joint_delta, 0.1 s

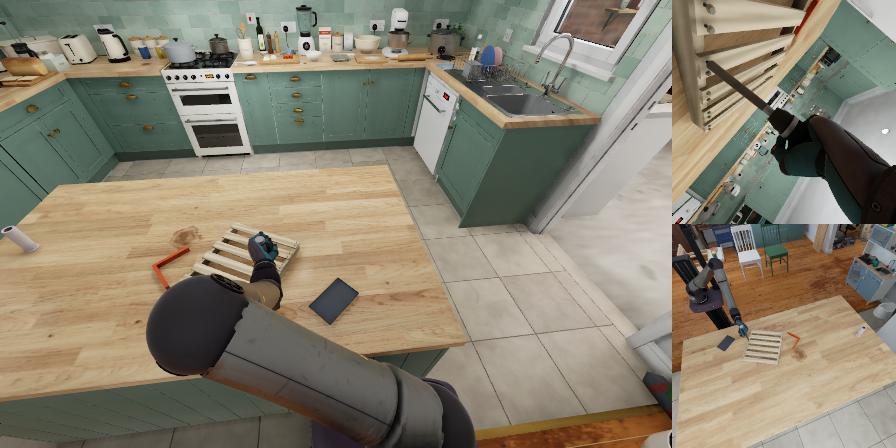R joints -69 55 -34 108 44 -46 -87, 591 261 191, 86 -50 -11, 49 86 -13, 0, tips 35 64 102, 20 38 67, 6 37 67, -9 33 62, -22 32 59. Torso joints 680. Base. Camera 21 145 808, 70 -9 -71, -13 -99 0

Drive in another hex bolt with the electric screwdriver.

R498508500498506492499500t500501500i501508489m500510492r498510492l499510487 B500500500
